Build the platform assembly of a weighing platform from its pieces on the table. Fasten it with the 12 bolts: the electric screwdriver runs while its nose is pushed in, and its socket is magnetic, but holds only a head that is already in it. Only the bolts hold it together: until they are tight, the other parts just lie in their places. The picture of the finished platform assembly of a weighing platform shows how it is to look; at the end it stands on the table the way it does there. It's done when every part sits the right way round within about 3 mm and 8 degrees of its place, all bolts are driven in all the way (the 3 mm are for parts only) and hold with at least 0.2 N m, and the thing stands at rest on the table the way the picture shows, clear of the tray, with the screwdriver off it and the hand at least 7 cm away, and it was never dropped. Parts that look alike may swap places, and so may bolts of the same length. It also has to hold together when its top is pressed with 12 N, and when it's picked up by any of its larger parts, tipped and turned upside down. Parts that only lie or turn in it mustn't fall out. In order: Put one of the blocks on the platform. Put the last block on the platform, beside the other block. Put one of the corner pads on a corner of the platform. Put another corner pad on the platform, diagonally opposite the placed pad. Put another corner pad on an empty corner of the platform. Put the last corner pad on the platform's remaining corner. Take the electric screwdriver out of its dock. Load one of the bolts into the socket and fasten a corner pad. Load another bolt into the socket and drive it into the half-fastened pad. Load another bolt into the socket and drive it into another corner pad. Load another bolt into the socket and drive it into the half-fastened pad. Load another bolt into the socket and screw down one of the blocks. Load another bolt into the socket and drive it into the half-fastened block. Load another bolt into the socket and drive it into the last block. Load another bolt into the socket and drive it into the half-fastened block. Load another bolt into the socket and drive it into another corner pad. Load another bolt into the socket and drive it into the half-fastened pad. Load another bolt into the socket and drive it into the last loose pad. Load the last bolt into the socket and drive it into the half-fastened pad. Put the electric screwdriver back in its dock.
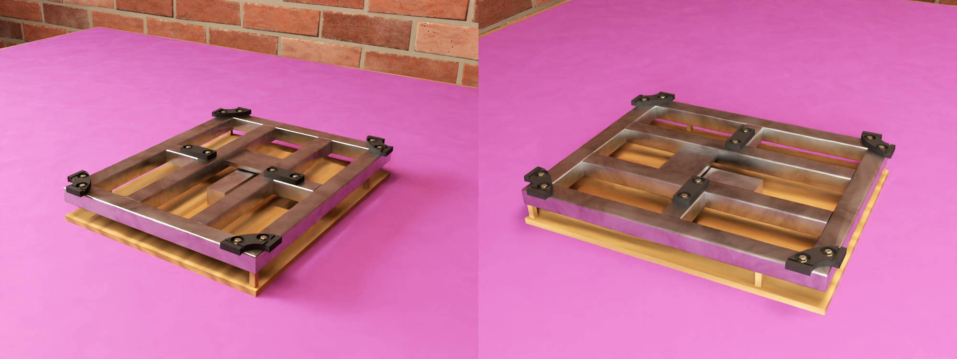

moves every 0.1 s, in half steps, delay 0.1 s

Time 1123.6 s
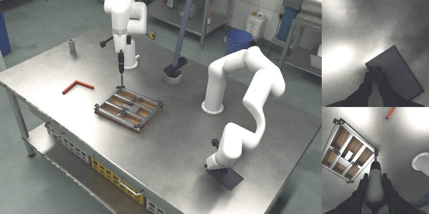C541 R456752636500600498484502599031e460676742 L573801491492591542599501516011e616700554

R500504500 L500514508
R500502500 L499512504
L499510502
L501508498
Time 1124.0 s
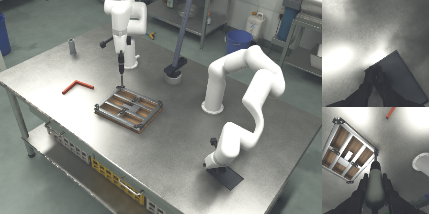C541 R456753636500600499484501599031e460676742 L572804494492590542599501516011e617700555

L501508498
hold
L500504500
hold
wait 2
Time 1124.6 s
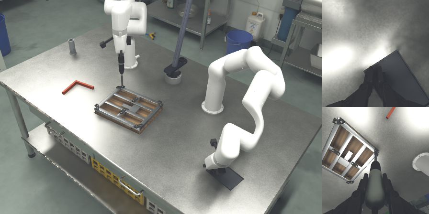C541 R456753636500600498484502599031e460676742 L572805494492591542599501516011e617701554

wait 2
L498504501
L498506501
L498508501
hold
L500506500500500500495
L500506500500500500495
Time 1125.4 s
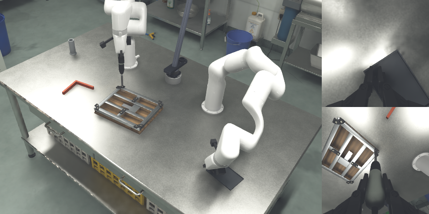C541 R456753636500600498484502599031e460676742 L572805494492591542599501516010e617701554

L498506501500500500495
hold
hold
hold
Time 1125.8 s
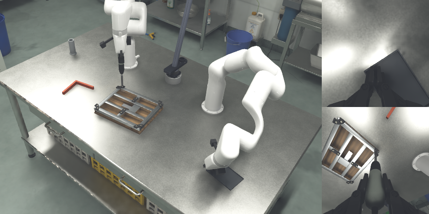C541 R456753636500600498484502599031e460676742 L572805494492591542599501516006e617701554

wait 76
R501500502 L501504502
R502494501 L501500502
L501488504
L498476507e493482512
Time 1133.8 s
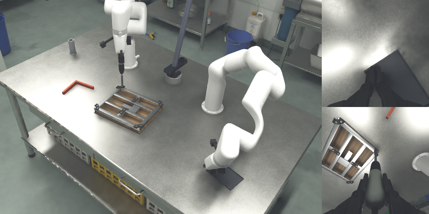C541 R456753636500600498485502599031e460676743 L572805494492591542599501516006e617701554

L489470520
R500500500 L478476541
R500502500 L472490559
R500504500 L464504569e495468530
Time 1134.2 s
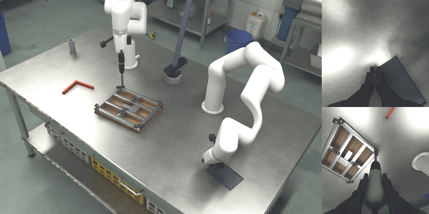C541 R456752636500600498484502599031e460676742 L570800499492591542599501516006e616696558

R499504498 L469518564
L476524552
L486524533
L491518515
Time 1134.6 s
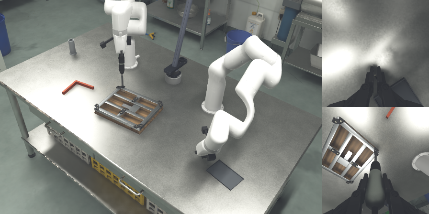C541 R456753636500600499484501599031e460676742 L563803512493591542599501516006e615691563

L497512503
L498508501
L500506500
L502504499500498500506
